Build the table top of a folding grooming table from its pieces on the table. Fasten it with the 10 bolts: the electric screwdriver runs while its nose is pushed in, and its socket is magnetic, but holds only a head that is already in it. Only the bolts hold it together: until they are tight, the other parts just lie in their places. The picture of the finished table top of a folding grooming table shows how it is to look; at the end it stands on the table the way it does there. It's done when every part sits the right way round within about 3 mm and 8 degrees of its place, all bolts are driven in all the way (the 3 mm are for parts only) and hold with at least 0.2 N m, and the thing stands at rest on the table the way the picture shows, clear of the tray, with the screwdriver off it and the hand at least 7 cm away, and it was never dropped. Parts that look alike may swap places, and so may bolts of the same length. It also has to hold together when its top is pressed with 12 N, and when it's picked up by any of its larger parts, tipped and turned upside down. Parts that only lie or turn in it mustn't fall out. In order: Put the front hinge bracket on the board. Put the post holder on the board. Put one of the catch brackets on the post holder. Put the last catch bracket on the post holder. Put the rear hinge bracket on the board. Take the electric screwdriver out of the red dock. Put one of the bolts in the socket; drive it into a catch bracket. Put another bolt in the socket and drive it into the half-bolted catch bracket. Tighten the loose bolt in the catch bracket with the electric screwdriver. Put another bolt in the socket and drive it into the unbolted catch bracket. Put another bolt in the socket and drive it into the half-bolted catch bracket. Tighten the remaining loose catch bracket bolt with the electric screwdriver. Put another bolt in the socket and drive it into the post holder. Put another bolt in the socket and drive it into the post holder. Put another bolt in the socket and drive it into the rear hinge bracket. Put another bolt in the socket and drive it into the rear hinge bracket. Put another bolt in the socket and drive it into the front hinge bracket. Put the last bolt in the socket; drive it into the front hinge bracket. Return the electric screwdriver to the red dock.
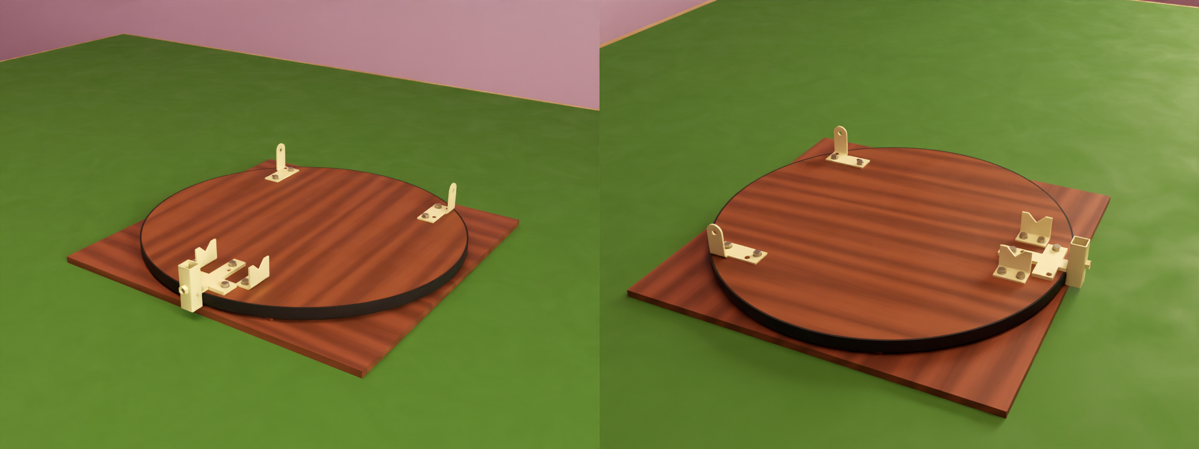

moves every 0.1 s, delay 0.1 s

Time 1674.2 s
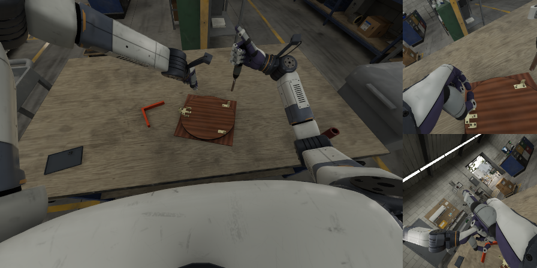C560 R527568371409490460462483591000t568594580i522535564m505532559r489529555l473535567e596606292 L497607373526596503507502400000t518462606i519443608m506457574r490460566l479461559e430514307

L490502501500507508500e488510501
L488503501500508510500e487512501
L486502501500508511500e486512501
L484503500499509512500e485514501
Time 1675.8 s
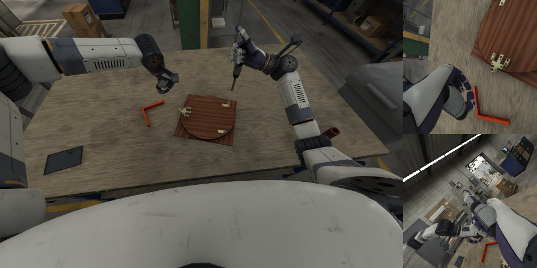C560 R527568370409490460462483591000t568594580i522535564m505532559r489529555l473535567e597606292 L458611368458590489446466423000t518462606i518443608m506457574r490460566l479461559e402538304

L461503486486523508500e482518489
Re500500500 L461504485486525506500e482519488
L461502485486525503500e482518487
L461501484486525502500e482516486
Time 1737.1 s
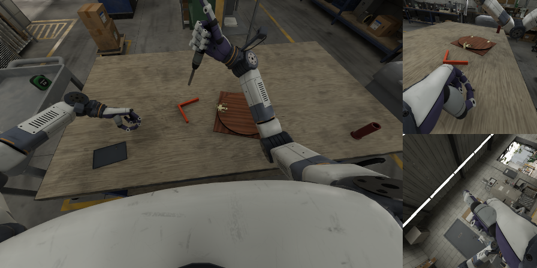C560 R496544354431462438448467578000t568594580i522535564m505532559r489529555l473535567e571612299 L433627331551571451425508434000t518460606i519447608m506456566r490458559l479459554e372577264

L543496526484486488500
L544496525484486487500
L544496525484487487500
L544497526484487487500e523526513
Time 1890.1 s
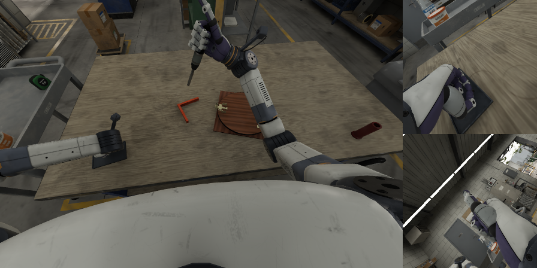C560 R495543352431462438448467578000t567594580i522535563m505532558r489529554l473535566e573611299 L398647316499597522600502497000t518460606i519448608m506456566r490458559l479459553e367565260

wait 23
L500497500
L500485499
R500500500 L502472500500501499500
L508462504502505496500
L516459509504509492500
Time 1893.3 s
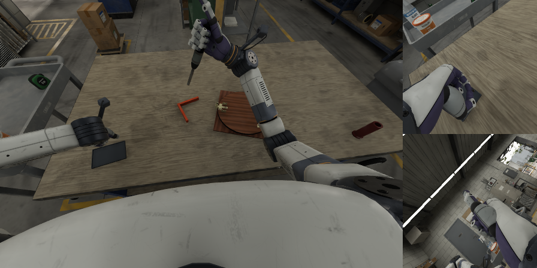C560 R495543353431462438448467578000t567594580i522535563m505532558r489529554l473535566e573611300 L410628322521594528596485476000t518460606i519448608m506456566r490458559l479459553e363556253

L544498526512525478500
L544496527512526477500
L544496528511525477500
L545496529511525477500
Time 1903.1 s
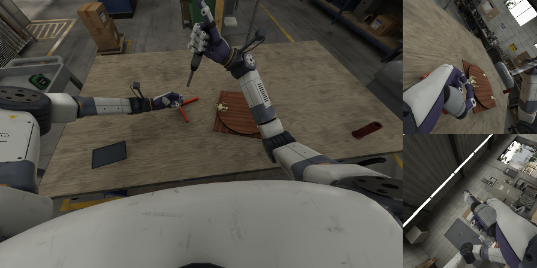C560 R494546352432462437447466578000t567594580i522535563m505532558r489529554l473535566e573612299 L482620360593508465467479408000t518460606i519448608m506456566r490458559l479459553e397562300

R488531497501498500500 L500500499499500502500
R489527497501498500500
R490523497
R493518498501499499500
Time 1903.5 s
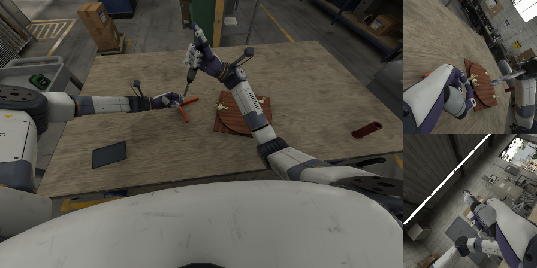C560 R490558351434462436445466576000t567594580i522535563m505532558r489529554l473535566e568616295 L481620360593510465468476408000t518460606i519448608m506456566r490458559l479459553e396560300

R495514498
R497506499
hold
R500499499 L500500500
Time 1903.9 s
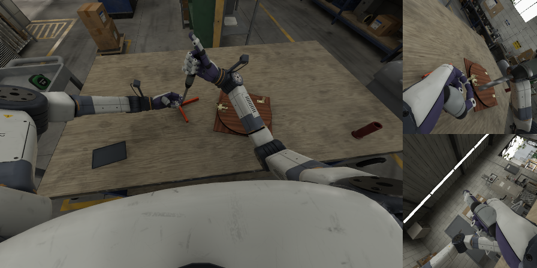C560 R488563351434463435445466576000t567594580i522535563m505532558r489529554l473535566e566617293 L481620360593510465468476408000t518460606i519448608m506456566r490458559l479459553e396560300

hold
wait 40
L501499499
L501498498
L501497498
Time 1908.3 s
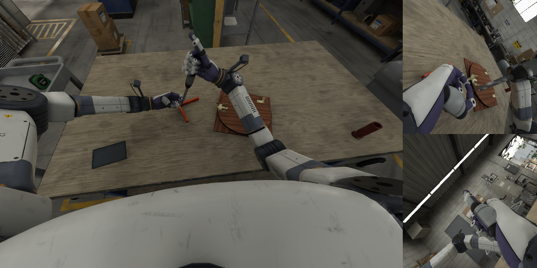C560 R488563351434463435445466576000t567594580i522535563m505532558r489529554l473535566e566617293 L482620360593510464468476409000t518460606i519448608m506456566r490458559l479459553e396560300

L501496499
L501496500
L501497500
L501498500
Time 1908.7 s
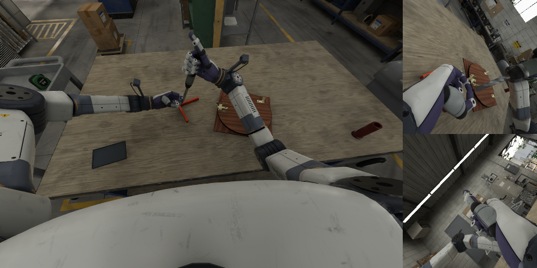C560 R488563351434463435445466576000t567594580i522535563m505532558r489529554l473535566e566617293 L482619360593510465468476408000t518460606i519448608m506456566r490458559l479459553e396559300

L501498500
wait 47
L500499500
hold
L501498499
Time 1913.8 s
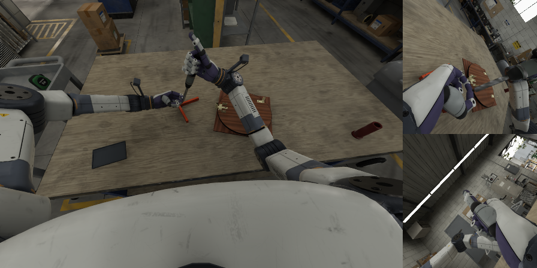C560 R488563351434463435445466576000t567594580i522535563m505532558r489529554l473535566e566617293 L482618360593510465468476408000t518460606i519448608m506456566r490458559l479459553e396559300

L501498499
hold
L500498500
hold
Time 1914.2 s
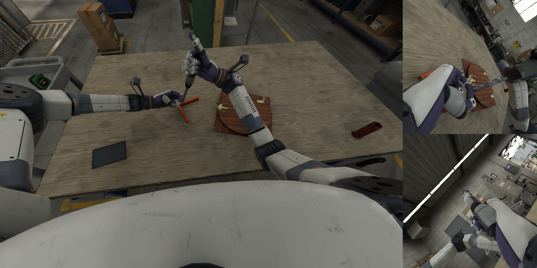C560 R488563351434463435445466576000t567594580i522535563m505532558r489529554l473535566e566617293 L483617360593510465468476408000t518460606i519448608m506456566r490458559l479459553e395559300

L500498500
L501499500
L501498500
hold
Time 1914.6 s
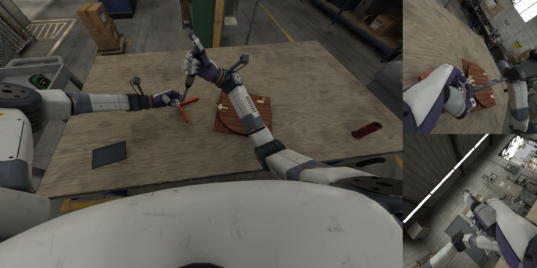C560 R488563351434463435445466576000t567594580i522535563m505532558r489529554l473535566e566617293 L483617360593510465468476408000t518460606i519447608m506456566r490458559l479459553e395558300

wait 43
Lt501498499
hold
hold
hold
hold
hold
hold
hold
hold
hold
hold
hold
hold
hold
hold
hold
hold
hold
hold
hold
hold
hold
hold
hold
hold
hold
Li500503498
hold
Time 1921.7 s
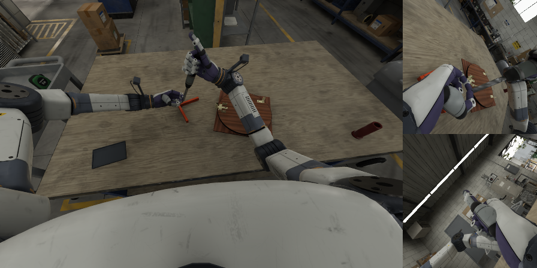C560 R488563351434463435445466576000t567594580i522535563m505532558r489529554l473535566e566617293 L483617360593510465468476408000t518460606i519447608m506456566r490458559l479459553e395558300

hold
hold
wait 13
L500500500t501499500i501502499
Lt499500500i500501500
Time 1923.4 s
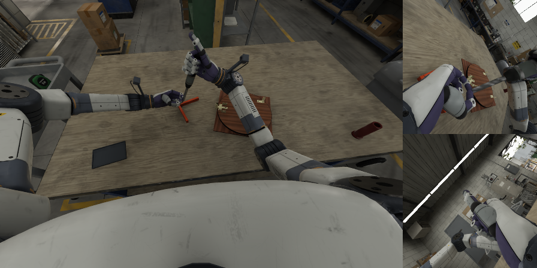C560 R488563351434463435445466576000t567594580i522535563m505532558r489529554l473535566e566617293 L483617360593510465468476408000t517460606i519447608m506456566r490458559l479459553e395558300

Lt500502500i500498500
Lt500504500i499495500
Lt500503500
hold
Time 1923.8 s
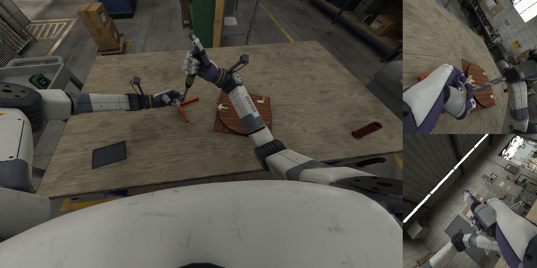C560 R488563351434463435445466576000t567594580i522535563m505532558r489528554l473535566e566617293 L483617360593510465468476408000t517461606i519445608m506456566r490458559l479459553e395558300

Li500498500m500500502r500500502l500500502
hold
Lm500501503l500501502
Lt500501500m500500505r500500502l500502503
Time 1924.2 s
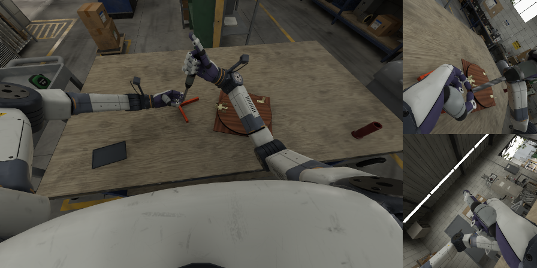C560 R488563351434463435445466576000t567594580i522535563m505532558r489528554l473535566e566617293 L483617360593510465468476408000t517463606i518441608m506456568r490458561l479459555e395558300

L497500501m500500505
L493499503m500500502r500500502l501501503
L485500505m500500502r500500502
L478501508r500500502
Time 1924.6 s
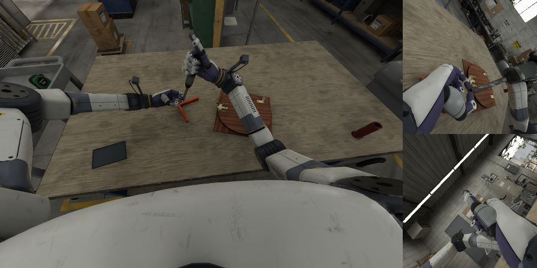C560 R488563351434463435445466576000t567594580i522535563m505532558r489528554l473535566e566617293 L481616361593510464468476408000t517464606i518441608m506457572r490459563l479461558e395558300

R506501499500502499500 L486500504500500503500l500500501
R519503498500505498500 L507496496502498509500r500501501
R534506497500509496500e533504480 L530492487505496515500i500501499r500501501
R546508495499513495500 L544489482506495520500
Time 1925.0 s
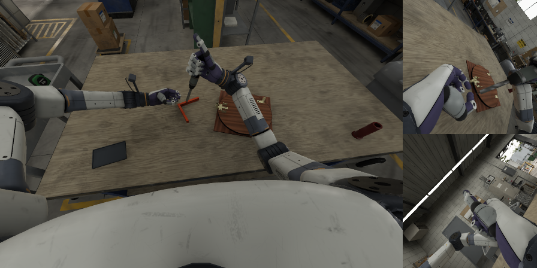C560 R493564350430464438448467579000t567594580i522535563m505532558r489529554l473535566e570618291 L479616361593518467471475407000t517464606i518441608m506457574r490459565l479461559e394555299

R551510494499515494500 L550488481507495523500t501499500i500502499
R552510493498515494500 L550488481507494524500t501498499i501503499m500500498r500500498l500499498
R552509493498515493500e546499462 L551488481507494524500i500503499m500500497r500500497l501500497
R551509493499515493500 L551488481507494524500t500498499i500502499m500500497r500500497l501500497
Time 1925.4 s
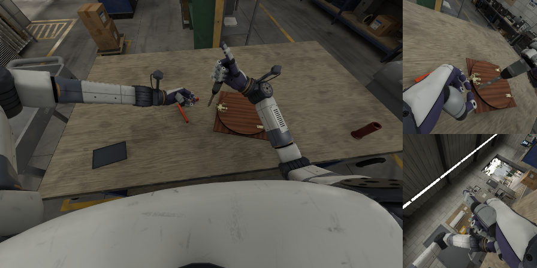C560 R513569349416469456463474589000t567594580i522535563m505532558r489529554l473535566e586620278 L498613354584549477486478403000t518463605i519444607m506457573r490459564l479461558e395545300

R553510493499515494500 L553487480507494524500m500500497r500500497l500500498
R554510492499515494500 L554487479507494524500i500501500m500500497r500500497l500499498e561465524
R553510492498515494500 L551489480507494523500t500499500m500500497r500499498e568469521
R553509494498515494500 L549490482507494522500t500501502i500498502m500500502r500500503l500500502e567483517
